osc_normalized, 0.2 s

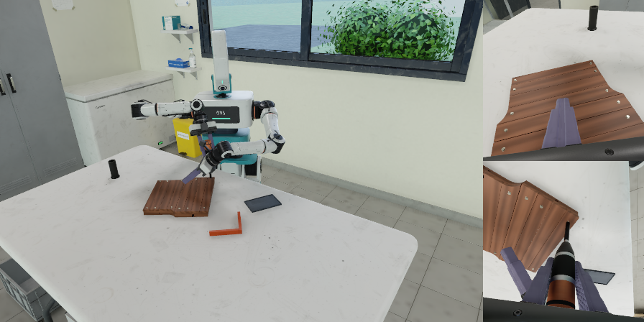R 422 -14 164, 47 26 -84, -50 87 -1, 36. L 551 -103 98, -1 -77 -64, -100 1 1, 0. Base. Camera 1914 384 875, -89 -14 -44, -14 99 -4

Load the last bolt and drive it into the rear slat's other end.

[0.000, 0.000, 0.000, 0.000, 0.000, 0.000, 1.00, 0.000, 0.000, 0.000, 0.000, 0.000, 0.000, 0.95, 0.000, 0.000, 0.000]
